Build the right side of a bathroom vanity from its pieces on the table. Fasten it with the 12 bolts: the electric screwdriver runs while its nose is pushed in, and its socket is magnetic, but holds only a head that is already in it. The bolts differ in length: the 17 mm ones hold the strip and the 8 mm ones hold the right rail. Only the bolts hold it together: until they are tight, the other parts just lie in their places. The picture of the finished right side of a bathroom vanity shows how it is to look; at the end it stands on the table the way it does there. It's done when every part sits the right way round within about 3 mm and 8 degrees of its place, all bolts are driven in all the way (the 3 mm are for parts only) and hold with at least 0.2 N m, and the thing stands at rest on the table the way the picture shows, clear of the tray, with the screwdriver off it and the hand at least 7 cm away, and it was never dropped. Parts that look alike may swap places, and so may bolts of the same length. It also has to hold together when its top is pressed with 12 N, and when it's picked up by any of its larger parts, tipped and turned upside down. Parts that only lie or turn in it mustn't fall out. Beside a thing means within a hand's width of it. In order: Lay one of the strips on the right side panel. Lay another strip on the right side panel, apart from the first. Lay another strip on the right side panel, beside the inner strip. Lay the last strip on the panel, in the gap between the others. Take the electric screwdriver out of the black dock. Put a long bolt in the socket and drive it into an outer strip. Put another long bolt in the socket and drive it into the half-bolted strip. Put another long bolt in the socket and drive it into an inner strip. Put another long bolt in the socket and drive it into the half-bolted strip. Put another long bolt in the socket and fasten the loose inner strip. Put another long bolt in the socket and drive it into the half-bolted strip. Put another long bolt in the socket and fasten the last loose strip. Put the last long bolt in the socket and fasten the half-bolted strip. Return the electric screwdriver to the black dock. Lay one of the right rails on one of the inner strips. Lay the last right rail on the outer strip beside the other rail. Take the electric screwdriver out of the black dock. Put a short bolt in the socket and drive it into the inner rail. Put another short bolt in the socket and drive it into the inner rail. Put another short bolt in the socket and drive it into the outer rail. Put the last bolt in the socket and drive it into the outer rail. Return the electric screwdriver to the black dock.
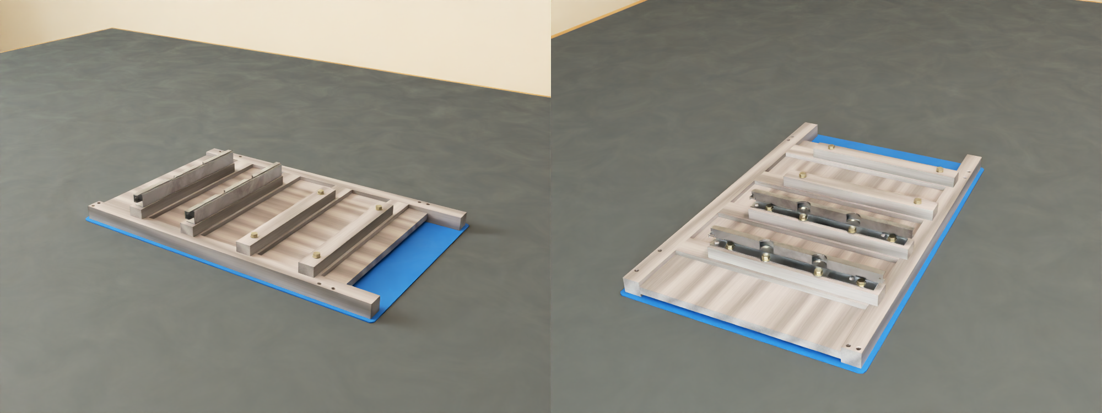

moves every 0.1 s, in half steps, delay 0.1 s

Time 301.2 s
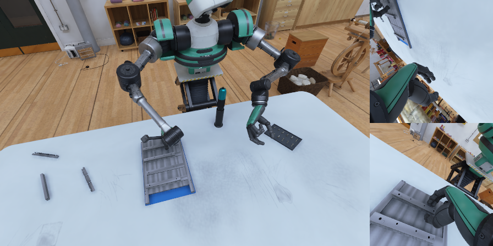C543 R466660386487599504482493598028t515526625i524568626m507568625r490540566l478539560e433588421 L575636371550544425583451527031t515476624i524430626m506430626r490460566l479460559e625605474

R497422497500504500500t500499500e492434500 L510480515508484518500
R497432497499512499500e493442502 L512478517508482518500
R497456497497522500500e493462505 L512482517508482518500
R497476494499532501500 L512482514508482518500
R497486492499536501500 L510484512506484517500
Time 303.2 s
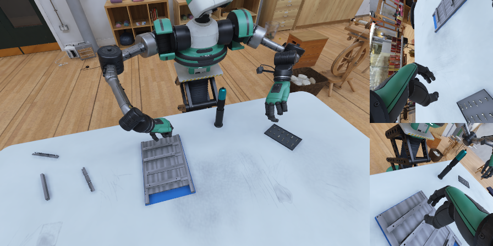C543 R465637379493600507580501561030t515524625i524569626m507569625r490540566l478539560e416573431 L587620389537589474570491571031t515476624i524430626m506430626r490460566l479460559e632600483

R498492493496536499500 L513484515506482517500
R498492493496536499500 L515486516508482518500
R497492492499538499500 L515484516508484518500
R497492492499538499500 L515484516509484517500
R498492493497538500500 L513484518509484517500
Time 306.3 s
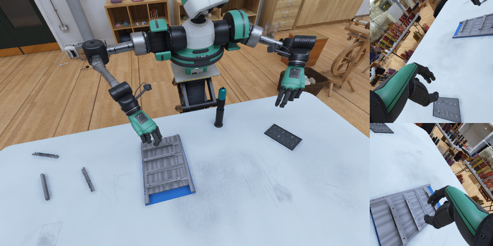C543 R459629369499600500575500433030t515524625i524569626m507569625r490540566l478539560e391574452 L590610400500600500537500593031t515476624i524430626m506430626r490460566l479460559e631596491

L497498500 B499454500
B499449500
B500444500
B500440500
B500437500
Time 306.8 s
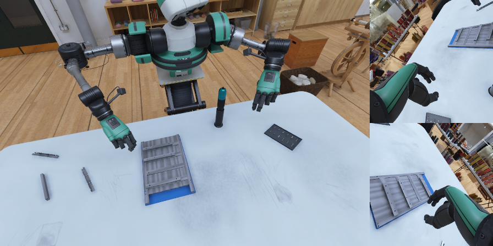C543 R431629363499600500575500433030t515524625i524569626m507569625r490540566l478539560e367574447 L562610394500600500537500593031t515476624i524430626m506430626r490460566l479460559e607596486

B499436499
B499436500
B499437500
B500439500
B500442500
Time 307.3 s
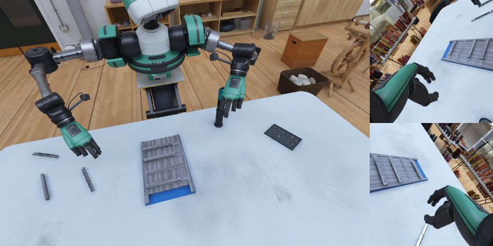C543 R399629356500600500575500433030t515524625i524569626m507569625r490540566l478539560e335574440 L530610387500600501538499593031t515476624i524430626m506430626r490460566l479460559e575596479

B499446500
B499451500
B500457500
B500464500
B499472500
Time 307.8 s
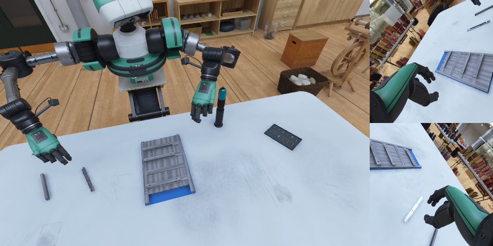C543 R373629350500600500575500433030t515524625i524569626m507569625r490540566l478539560e309574434 L504610381500600501537499593031t515476624i524430626m506430626r490460566l479460559e549596473

B500480500
L506500503499500501500 B500488500
hold
L504500501
hold
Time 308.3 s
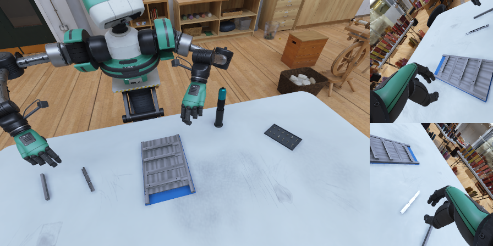C543 R366629348500600500575500433030t515524625i524569626m507569625r490540566l478539560e299574432 L497610379500600500538500593031t515476624i524430626m506430626r490460566l479460559e540596471

hold
hold
hold
hold
hold
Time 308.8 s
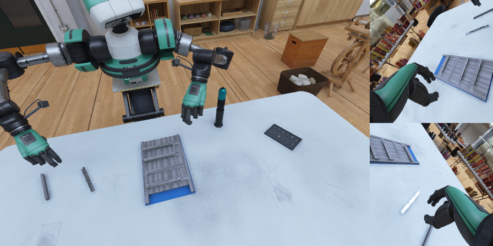C543 R367629349500600500575500433030t515524625i524569626m507569625r490540566l478539560e300574432 L498610379500600500537500593031t515476624i524430626m506430626r490460566l479460559e540596471

hold
hold
hold
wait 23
R499500501500498500500
R494504500500492500500
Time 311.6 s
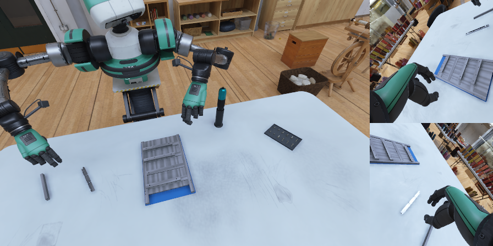C543 R367629349500600500575500433030t515524625i524569626m507569625r490540566l478539560e300574432 L498610379500600500537500593031t515476624i524430626m506430626r490460566l479460559e540596471

R487510499500484500500
R477516498500476500500
R472520498500468500500t500501500i500499500m500499500
R469524498500464500500
R469524498500464500500t500502500i500498500
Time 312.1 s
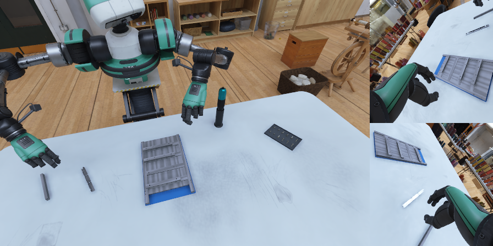C543 R362633348500600500586500450029t515524625i524569626m507569625r490540566l478539560e300575431 L498610379500600500537500593031t515476624i524430626m506430626r490460566l479460559e540596471

R469522498500464500500t500501500i500499500m500499500
R470522497500464500500t500502500i500498500
R470522497500464500500t500501500i500499500m500499500
R467522497500464500500m500499500
R469520498500464500500
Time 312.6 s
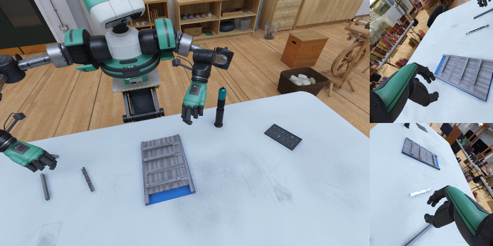C543 R355639348500600500597500477026t515527625i524567626m507568625r490540566l478539560e302576427 L498610379500600500537500593031t515476624i524430626m506430626r490460566l479460559e540596471

R470520500500464500500
R470522500500464500500
R469522498500464500500
R469524498500464500500
R469524498499464501500
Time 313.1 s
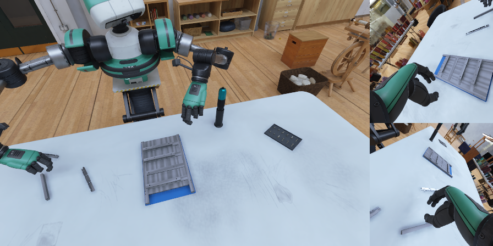C543 R346645348500600500599500512025t515527625i524567626m506567625r490540566l478539560e307578421 L498610379500600500537500593031t515476624i524430626m506430626r490460566l479460559e540596471

R470524500500464503500
R470524500501464501500
R470524500501464501500e534506466
R470524500499464501500
R470520497499466501500
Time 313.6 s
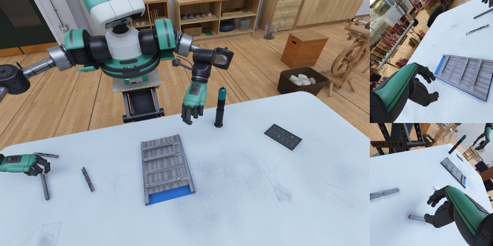C543 R338652348500600500590500544025t515527625i524567626m506567625r490540566l478539560e314580412 L498610379500600500537500593031t515476624i524430626m506430626r490460566l479460559e540596471

R473518500500468500500
R479516502501474501500
R487510502501482501500
R496504502
hold
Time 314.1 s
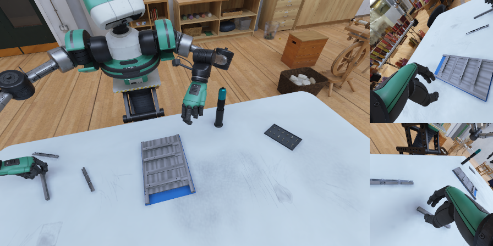C543 R332655347500600500578500563025t515527625i524567626m506567625r490540566l478539560e322584407 L498610379500600500537500593031t515476624i524430626m506430626r490460566l479460559e540596471

R499500501
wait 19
R500500500
R500504500
R500508500499500501500
R500510500
